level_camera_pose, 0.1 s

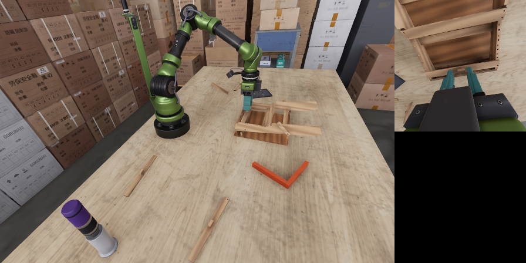R 185 411 712, 0 100 0, -40 0 -91, 33. Camera 504, -6 60 80, 100 10 0
R546603428500600500460500409033

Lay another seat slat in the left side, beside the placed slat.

R547598435500600500459500409050
